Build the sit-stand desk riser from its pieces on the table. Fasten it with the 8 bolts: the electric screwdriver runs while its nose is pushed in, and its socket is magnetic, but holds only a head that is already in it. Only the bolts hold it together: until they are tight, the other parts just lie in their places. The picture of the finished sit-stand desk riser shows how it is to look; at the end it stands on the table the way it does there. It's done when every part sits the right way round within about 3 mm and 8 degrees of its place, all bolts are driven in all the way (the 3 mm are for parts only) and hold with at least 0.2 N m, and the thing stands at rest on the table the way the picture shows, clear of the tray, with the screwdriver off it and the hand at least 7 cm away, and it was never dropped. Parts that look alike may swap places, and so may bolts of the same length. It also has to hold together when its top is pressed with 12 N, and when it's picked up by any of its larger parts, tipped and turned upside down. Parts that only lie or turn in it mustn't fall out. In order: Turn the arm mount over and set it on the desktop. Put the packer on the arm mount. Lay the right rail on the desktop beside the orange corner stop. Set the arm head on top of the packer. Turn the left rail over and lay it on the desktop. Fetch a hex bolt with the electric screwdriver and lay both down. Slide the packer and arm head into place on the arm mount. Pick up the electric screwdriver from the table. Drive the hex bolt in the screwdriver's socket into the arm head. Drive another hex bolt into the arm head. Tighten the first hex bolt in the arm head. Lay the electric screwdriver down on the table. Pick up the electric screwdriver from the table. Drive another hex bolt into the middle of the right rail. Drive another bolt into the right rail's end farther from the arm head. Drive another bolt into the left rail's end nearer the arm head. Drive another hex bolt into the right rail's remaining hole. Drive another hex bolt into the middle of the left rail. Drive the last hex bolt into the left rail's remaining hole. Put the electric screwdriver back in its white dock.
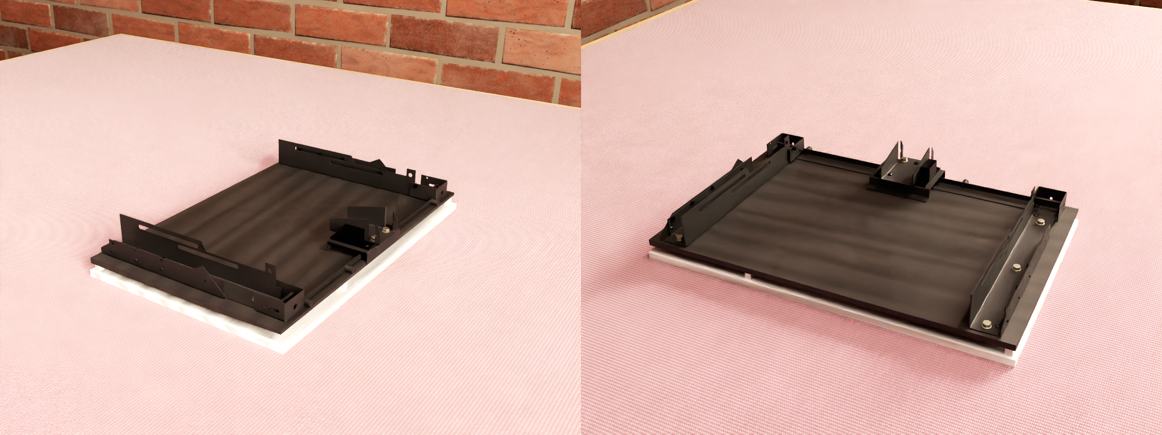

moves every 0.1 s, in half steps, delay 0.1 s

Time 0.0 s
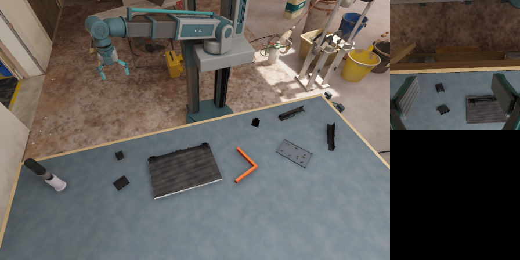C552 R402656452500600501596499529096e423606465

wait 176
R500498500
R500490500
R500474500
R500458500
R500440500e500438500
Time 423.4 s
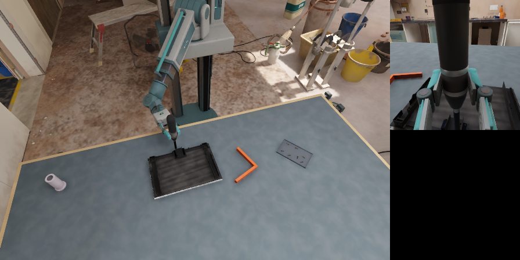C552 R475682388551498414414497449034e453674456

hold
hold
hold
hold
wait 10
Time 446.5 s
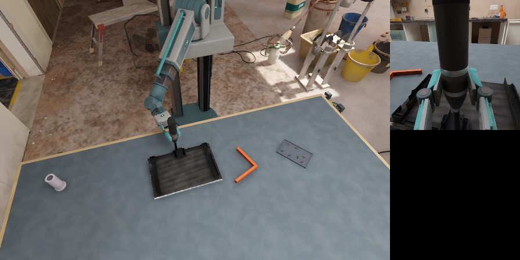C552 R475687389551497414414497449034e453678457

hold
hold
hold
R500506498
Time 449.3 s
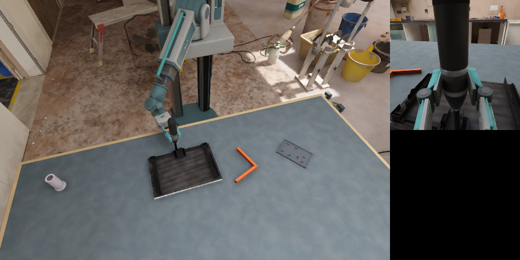C552 R475688389551497414414496449034e453679456

hold
hold
hold
hold
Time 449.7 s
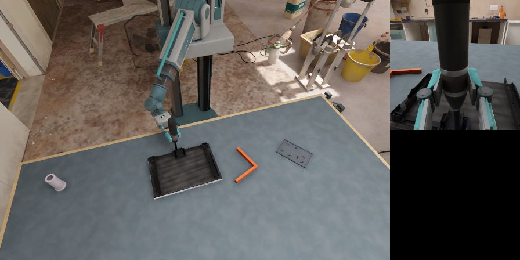C552 R475688389551497414414496449034e453679456

R502510498
hold
hold
hold
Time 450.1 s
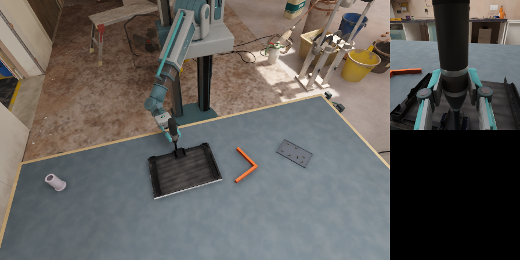C552 R476688389551497414414496449034e453679456

R500510498
R500512498
hold
hold
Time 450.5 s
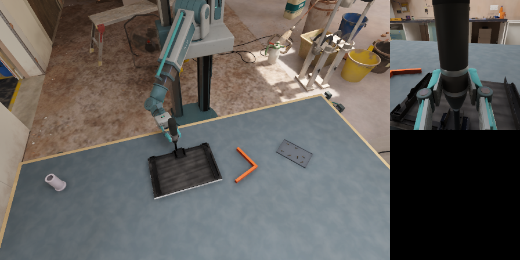C552 R475688389551497414414496449034e453679456

R502512498
hold
hold
hold
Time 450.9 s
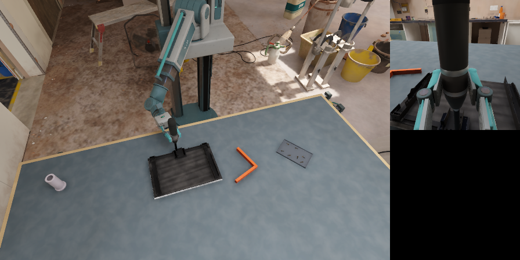C552 R475688389551496414414496449034e453679456

hold
hold
hold
hold
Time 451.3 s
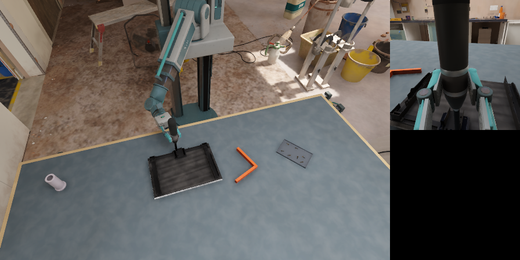C552 R475688389551497414414496449034e453679456

hold
hold
hold
hold
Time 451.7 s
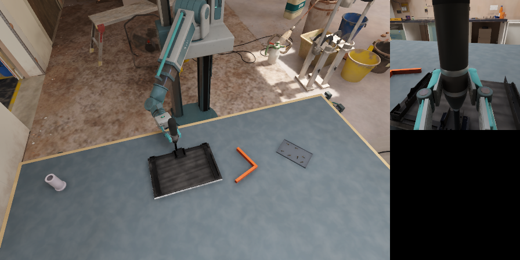C552 R476688389551497414414496449034e453679456

hold
hold
hold
hold
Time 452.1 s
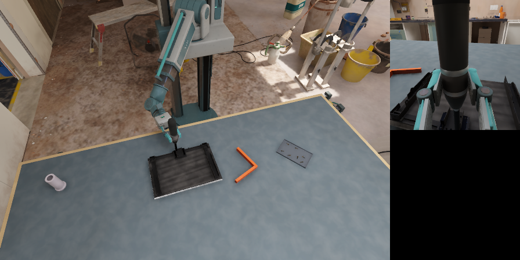C552 R475689389551497414414496449034e453679456

hold
hold
hold
hold
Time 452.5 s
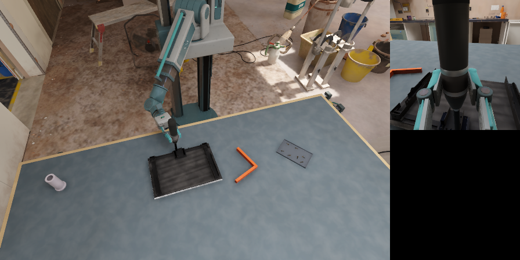C552 R475689388552497415415496448034e452680456

hold
R502506498
hold
hold
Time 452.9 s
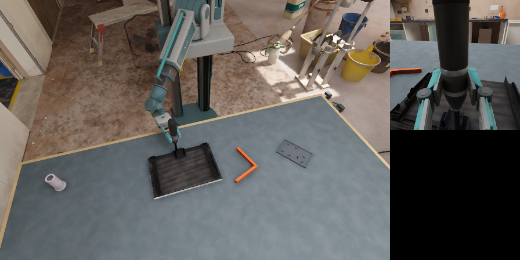C552 R476689388551497414414496449034e453680456

hold
hold
R500508500
hold
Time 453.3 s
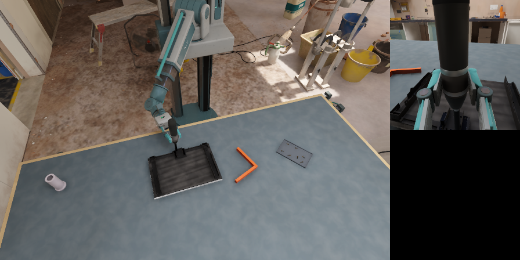C552 R476689388551497414414496449034e453679456

hold
hold
hold
hold
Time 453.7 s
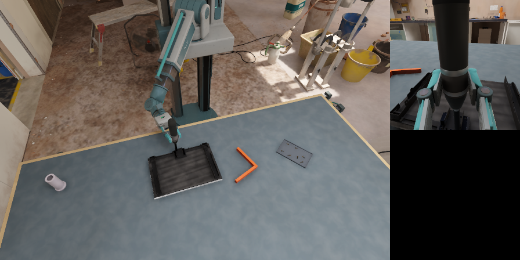C552 R475689388551496414414496449034e453680456

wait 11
R500506500
hold
R500502500
R500496500
R500494500502498500500
R500494502502496500500
R500492502502494500500
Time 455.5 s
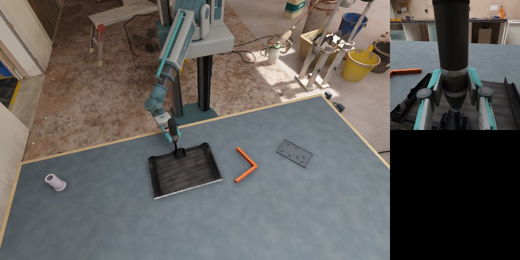C552 R475688388551497414414497449034e453679456

R500492502502492500500
R500490502
R500488502
R500490502
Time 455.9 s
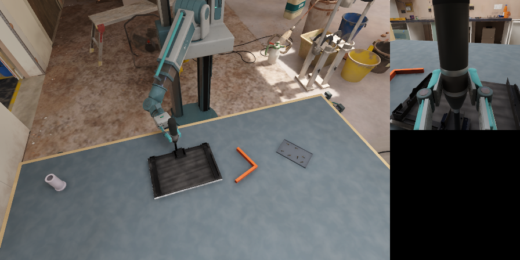C552 R475687388554497416416497446034e451678455

hold
hold
hold
hold
hold
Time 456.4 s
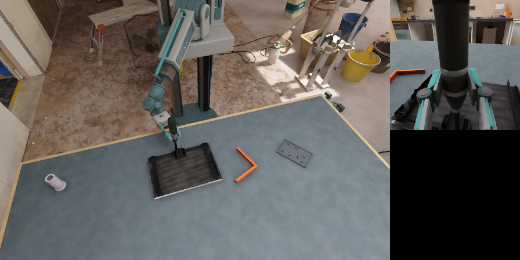C552 R476686389555497416416497445034e451677455

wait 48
R500488500
R502474500
R502452500500500502500
R506436499499500506500
R517442494495502519500
